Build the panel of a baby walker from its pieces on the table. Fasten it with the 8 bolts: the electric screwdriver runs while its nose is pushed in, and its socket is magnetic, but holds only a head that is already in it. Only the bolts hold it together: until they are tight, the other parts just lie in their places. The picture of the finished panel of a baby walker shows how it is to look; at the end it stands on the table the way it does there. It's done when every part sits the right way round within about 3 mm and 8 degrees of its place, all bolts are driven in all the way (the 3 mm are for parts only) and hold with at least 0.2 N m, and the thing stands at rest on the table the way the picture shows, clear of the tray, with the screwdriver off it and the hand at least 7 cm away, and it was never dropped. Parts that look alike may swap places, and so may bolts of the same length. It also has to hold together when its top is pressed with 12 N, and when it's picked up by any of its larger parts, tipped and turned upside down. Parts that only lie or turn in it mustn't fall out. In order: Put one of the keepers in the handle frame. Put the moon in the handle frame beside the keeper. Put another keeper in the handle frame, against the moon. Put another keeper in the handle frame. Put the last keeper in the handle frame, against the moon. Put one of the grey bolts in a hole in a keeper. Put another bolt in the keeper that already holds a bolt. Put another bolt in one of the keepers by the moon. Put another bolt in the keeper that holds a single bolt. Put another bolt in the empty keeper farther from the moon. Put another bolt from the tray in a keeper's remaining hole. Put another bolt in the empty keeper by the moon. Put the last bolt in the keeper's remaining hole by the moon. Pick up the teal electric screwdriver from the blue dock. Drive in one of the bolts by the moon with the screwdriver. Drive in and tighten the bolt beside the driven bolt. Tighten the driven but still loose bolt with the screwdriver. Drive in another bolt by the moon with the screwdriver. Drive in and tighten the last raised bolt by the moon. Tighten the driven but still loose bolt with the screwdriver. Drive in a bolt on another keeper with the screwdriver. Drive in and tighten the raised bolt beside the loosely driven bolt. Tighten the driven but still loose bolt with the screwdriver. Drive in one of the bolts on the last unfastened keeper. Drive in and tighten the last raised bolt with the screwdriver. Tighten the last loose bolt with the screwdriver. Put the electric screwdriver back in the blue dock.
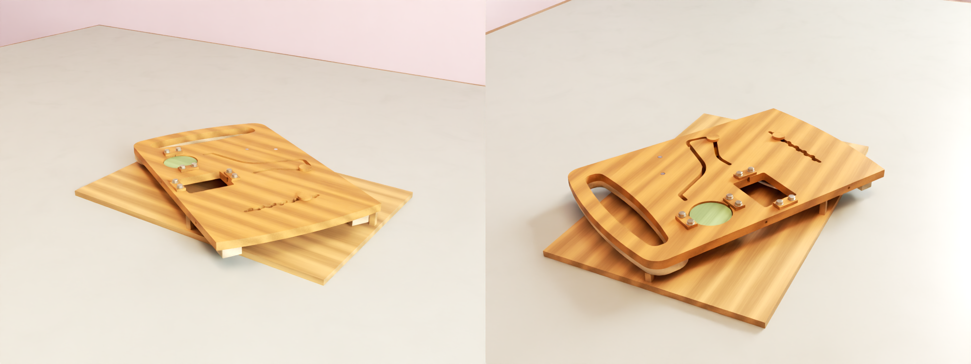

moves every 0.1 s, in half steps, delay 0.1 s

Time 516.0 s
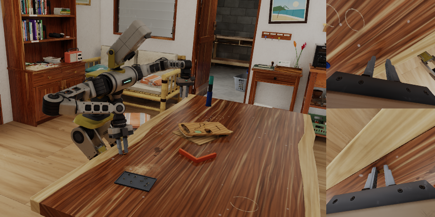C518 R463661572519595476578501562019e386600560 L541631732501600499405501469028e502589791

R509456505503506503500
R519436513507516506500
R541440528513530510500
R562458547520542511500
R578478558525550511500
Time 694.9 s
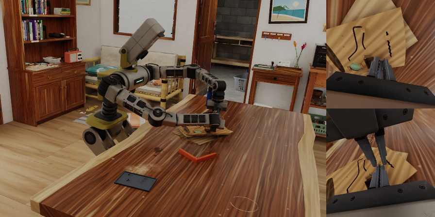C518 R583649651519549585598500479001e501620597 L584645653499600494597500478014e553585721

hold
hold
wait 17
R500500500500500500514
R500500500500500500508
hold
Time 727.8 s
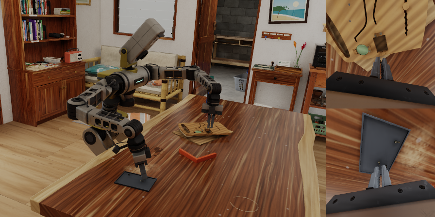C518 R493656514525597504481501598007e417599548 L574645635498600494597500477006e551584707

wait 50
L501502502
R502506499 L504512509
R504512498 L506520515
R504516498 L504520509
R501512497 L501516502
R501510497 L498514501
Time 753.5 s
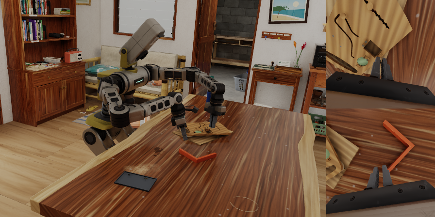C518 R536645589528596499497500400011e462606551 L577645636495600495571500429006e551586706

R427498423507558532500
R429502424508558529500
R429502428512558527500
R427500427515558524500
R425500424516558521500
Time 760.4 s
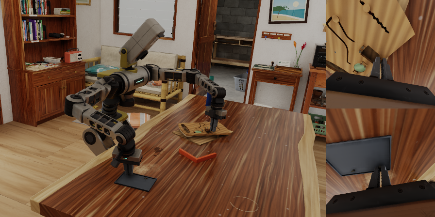C518 R476660526506594533402500519006e414596548 L579651638495600495571500429006e552589706

R496500486 L497502499
R497500488 L499502498
R499500494 L503500497
L504500498
R502500499500500500506 L503500501
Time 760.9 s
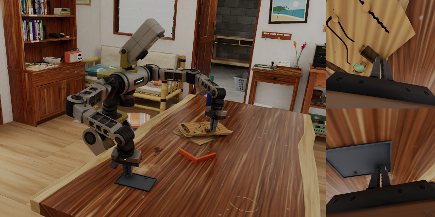C518 R476660523506594533402500519006e415596548 L579651638495600495571500429006e552589706

hold
L501500502
hold
hold
L500500500
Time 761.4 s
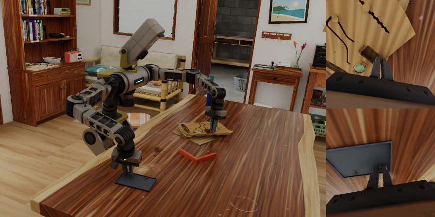C518 R476660523506594533402500519012e416596548 L579651638495600495571500429006e552590706

hold
R501502506
R502502514
R501502513
R499504507
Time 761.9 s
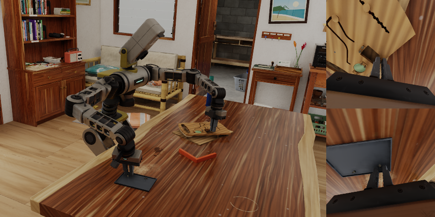C518 R476660525506594533402500519012e415596548 L579651638495600495571500429006e552589706

hold
hold
hold
hold
hold
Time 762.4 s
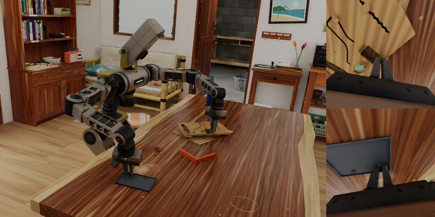C518 R476660526506594533402500519012e414596548 L579651638495600495571500429006e552589706

hold
hold
hold
hold
hold
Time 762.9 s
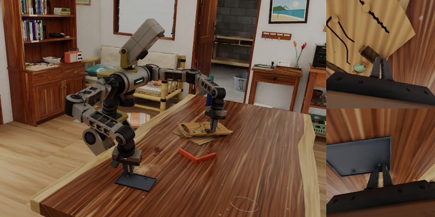C518 R476660526506594533402500519012e414596548 L579651638495600495571500429006e552589706

hold
hold
hold
hold
hold
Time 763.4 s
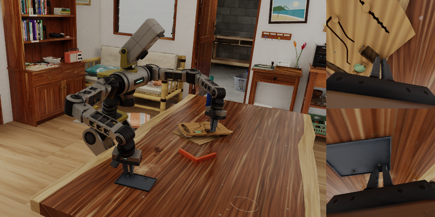C518 R476660526506594533402500519012e414596548 L579651638495600495571500429006e552589706

hold
hold
hold
hold
hold
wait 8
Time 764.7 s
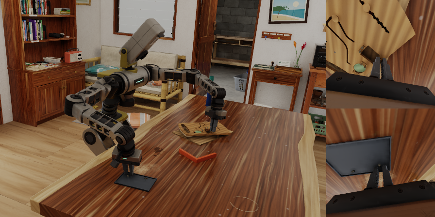C518 R476660526506594533402500520012e414596548 L579651638495600495571500429006e552589706

hold
hold
hold
hold
hold
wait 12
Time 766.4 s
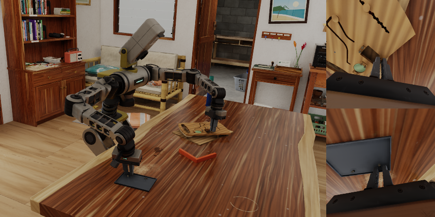C518 R476660526506594533402500520012e414596548 L579651638495600495571500429006e552589706

hold
hold
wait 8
R500502500500500500488 L500500500500500500507
L500502500
L499504498
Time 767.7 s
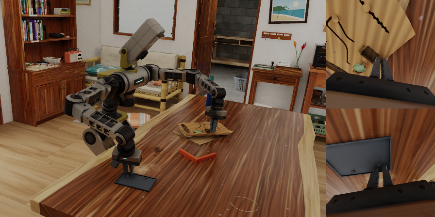C518 R476660526507594533402500520004e414596548 L579651638495600495571500429006e552589706

L499504498
L500504500
L500504500
L500504500
R500494500 L499504498
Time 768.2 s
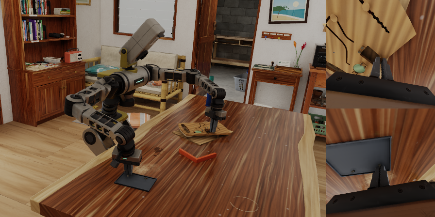C518 R476660526507594533402500520001e414596548 L579652638495600495571500429007e552590706

R500480500 L501502497
R508456508500490500500
R517440523500478500500 L500502500500500500514
R538446547498464501500 L500502500500500500508
R558466566498452501500
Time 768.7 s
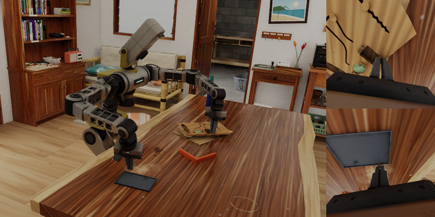C518 R477653527505594533401500515001e415595548 L579652638495600495571500429006e552590706

R568484575496444502500e560514487
R569494577496442500500
R571498576492442497500 L500498500
R573502577491442495500
R574502579490444493500 L500492500
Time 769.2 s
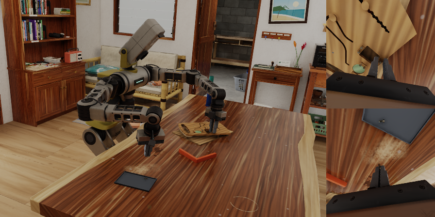C518 R495647547489596526407499463001e430599546 L579652638495600495571500429014e552590706

R573500582490444491500 L501482502e500484504
R571498582489444490500e579512511 L505464515500484500500
R570496585490442487500 L511448535499462498500
R569498583489442485500 L517456554500444500500
R570498579489444481500 L519470564500432500500e505472566
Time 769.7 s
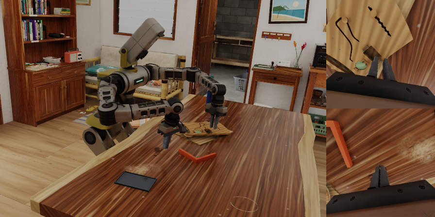C518 R514647569487599509440499420001e452603548 L580646641496600495579500439014e552586710

R568506581492444477500 L515488554500442500500
R569508583493442475500 L510494533500464500500
R571506582495442474500 L505500515501482502500
R573498582499444472500
R570496581502444469500
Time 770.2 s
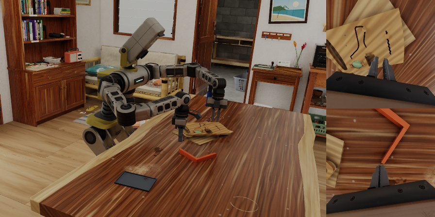C518 R533647592505600499490499401001e470605555 L584641653499600493597500477014e553582721

R567500578505444467500
R569504577509442466500
R572504575512442467500
R573502577518444466500
R570498581522444466500
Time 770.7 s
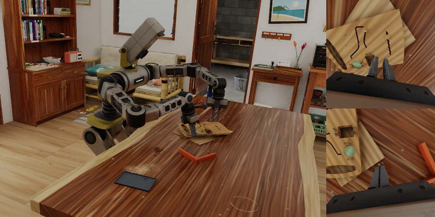C518 R552647613531594514543499410001e479609562 L584641653498600494597500478014e553582721

R567498582527444466500
R565500583531444467500
R567502582537444471500
R570502581539444474500
R563500573537450479500
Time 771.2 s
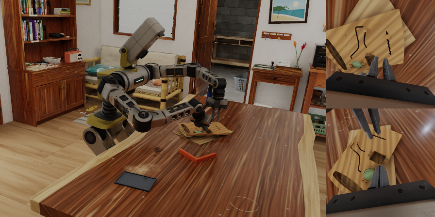C518 R570647636537574556583500444001e486618573 L584641653499600494597500478014e553582721

R549500562535458485500
R534502542528470490500
R522502525519482494500
R510500513509490496500
hold
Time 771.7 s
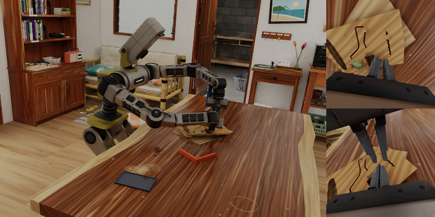C518 R582648651520551584597500477001e499620595 L584641653499600494597500478014e553582721

hold
hold
hold
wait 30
L498506501
L497510503
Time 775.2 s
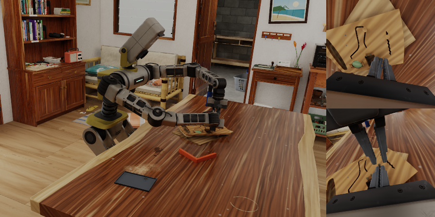C518 R582648651519549585598500478001e500619596 L584641653498600494597500478014e553582721

L497512503
L497510503
L498508501
L499506498
hold
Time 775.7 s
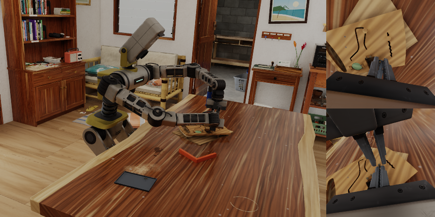C518 R582648651519549585598500478001e500619596 L583644653498600494597500478014e553583722

hold
L500500500500500500486
hold
hold
hold
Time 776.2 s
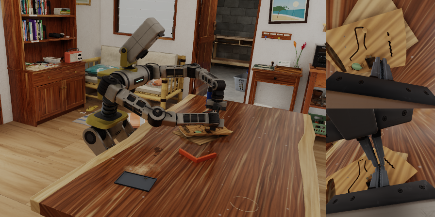C518 R582648651519549585598499478001e500619596 L583644653498600494597500477006e553583722

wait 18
R500500500500500500514
R500500500500500500507
hold
hold
R500500496 L497498499
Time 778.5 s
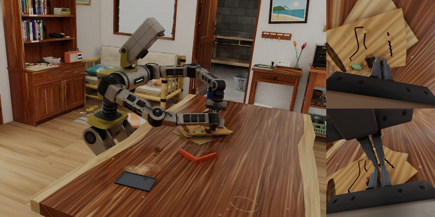C518 R582648651519549585598500478007e500619596 L583644653498600494597500477006e553583722

R498496481 L489496496
R495492465496508502500 L477492488500504500500
R488490448491524504500 L459494476500506500500
R482492438487536506500 L443496466500508500500
R474492431485546506500 L435498461500508500500
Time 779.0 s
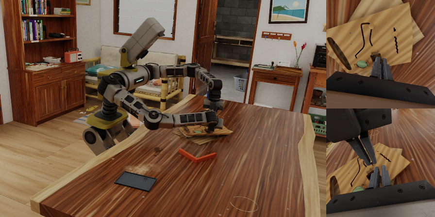C518 R580646643528554580594500467007e496621588 L576643649498600494597500475006e553583721

R465492430482556510500 L430500461500510500500
R455494432482562514500e431490417 L428502460500510500500
R452496431484566518500e440490437 L432506460500508500500e495494469
R451500428485572520500 L437512462501508502500
R448500420487578521500 L454510470498506501500
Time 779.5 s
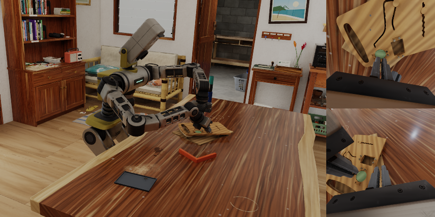C518 R570645623557569545562499422007e478620566 L558644638498600494594500467006e552581715

R442502414491582524500 L472510482498504501500
R440502413494584527500 L490504493
R435502413498586529500 L497502497
R434502413501586528500
R433500412505586526500
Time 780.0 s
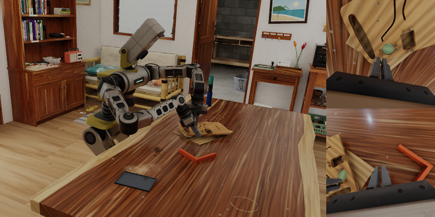C518 R554645600555584495490500400007e470616558 L553645635498600493593500464006e552582711

R433500412509586526500
R433502412513584525500
R433502412513584520500e478484484
R436500414516586517500e472462475
R437498416519586513500e464452472
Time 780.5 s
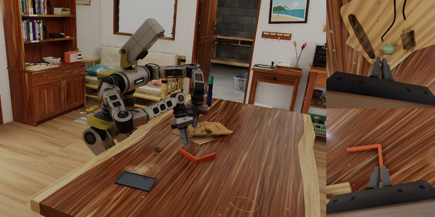C518 R536645576523593473422501437007e465613555 L553645635498600493593500464006e552582711

R436498414520584511500
R435500413520584506500
R436500414519584503500
R439500415517584499500
R439502415514584498500
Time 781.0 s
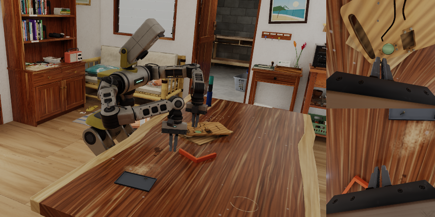C518 R519645553499599483401501512007e453606549 L553645635498600493593500464006e552582711

R439504415514584496500
R439504415510584493500
R439508415508584492500
R439516415508582492500
R453528429504574494500
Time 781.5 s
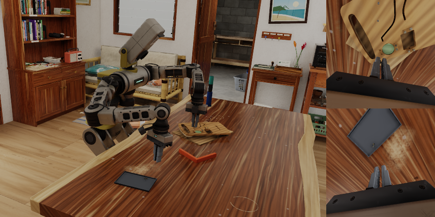C518 R504646532496600496433501574007e437604546 L553645635498600493593500464006e552582711

R471540449500562496500
R488538473501540497500
R495528489499518498500
R499516498500506500500
hold
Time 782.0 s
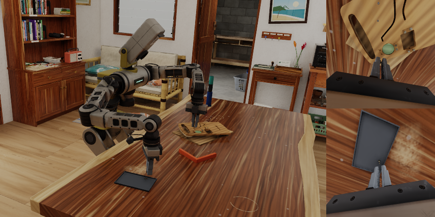C518 R497654520500600499474501597007e430604546 L553645635498600493593500464006e552582711

hold
hold
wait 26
R500500500500500500492
R497504499 L502504505
R493508499 L508512514
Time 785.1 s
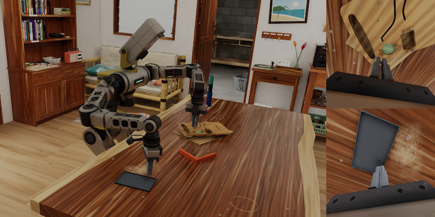C518 R497655520499600499475500597000e431605546 L553645635498600493593500464006e552582711

R488512499 L510518513
R489512500 L506516508
R489512500 L501514502
R491510500 L500512500
R495508498 L502510499
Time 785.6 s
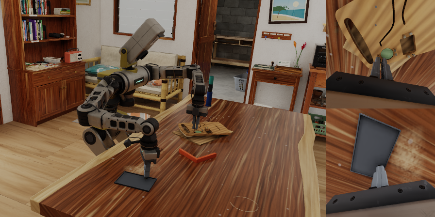C518 R494658520499600499475500597000e428604547 L554649637498600493593500464006e552584713

R497506497 L502506499
R498504495 L500504500
R497502493 L500504500
R498502490
R497502488 L500502500
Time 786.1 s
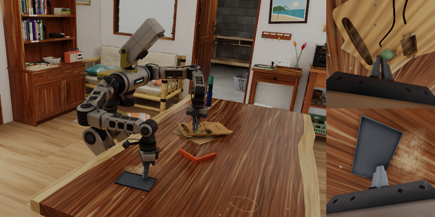C518 R493659519499600499475500597000e427604547 L554651637498600493593500464006e552584712

R496502486 L499502498
R496504486
R497504488 L501500497
R496504486 L504500500
R495502489
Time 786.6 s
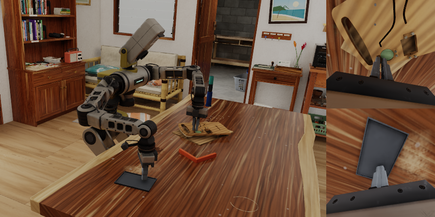C518 R492659515499600499475500597000e428604547 L554651637498600493593500464006e552585712

L501500502
R497498499
R497496499498500501514 L496502502
R503490503500500491510 L496502500
R508486508506500478500 L497500499
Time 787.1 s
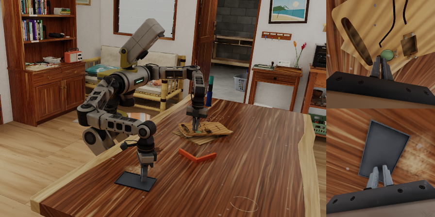C518 R492659514499600499475501597013e428604547 L554651637498600493593500464006e553585713

R511486510509500470500 L499500498
R516488511509500466500
R515492509506500473500 L502502499
R506496504503500488500
hold
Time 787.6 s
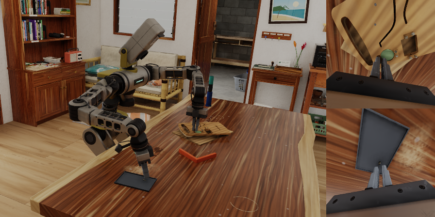C518 R495656516523597505475501597010e419600547 L554651637498600493593500464006e552585712

hold
hold
hold
hold
hold
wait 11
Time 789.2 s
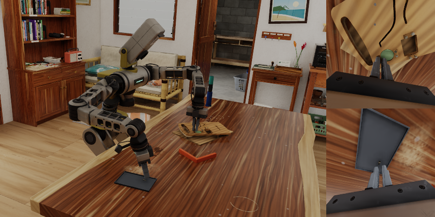C518 R495656516524597506475501597010e418600547 L554652637498600493593500464006e552585712

hold
hold
hold
hold
hold
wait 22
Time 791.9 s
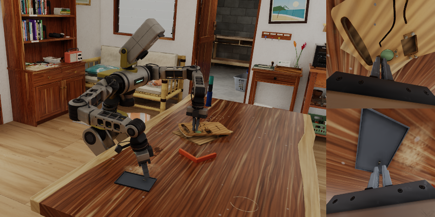C518 R495656516524597506475501597010e418600548 L554652637498600493593500464006e552585712

hold
hold
hold
hold
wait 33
R500504500500508500500 L500500500500500500507
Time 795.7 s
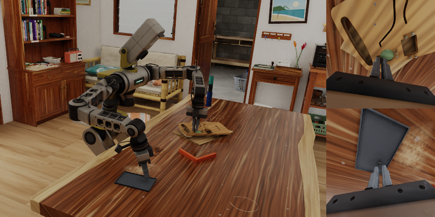C518 R495656516524597506475501597010e418600548 L554652637498600493593500464006e552585712

R502510499500522500500 L500502500
R503512497500534500500 L500504500
R503512497500540500500 L500506500
R502510495499542498500
R502510495499540498500 L498504501
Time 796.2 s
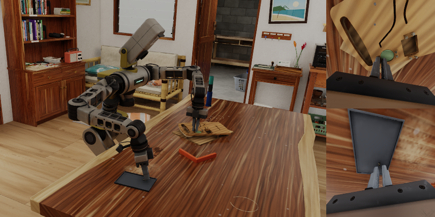C518 R495658516525597500497501600010e417599548 L554652637498600493593500464007e552585712

R503510497500532500500 L496504502
R504508498500516500500
R503506501
hold
L501500502502500499514
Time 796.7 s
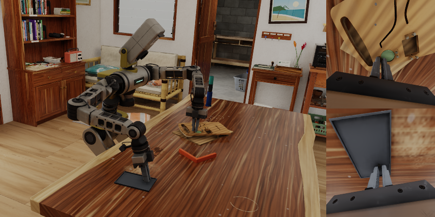C518 R496660515525597494519501598010e417599548 L554652637498600493593500464006e553585712

L501500502502500499508
L502500499500500500500
hold
L500494500
L498484501
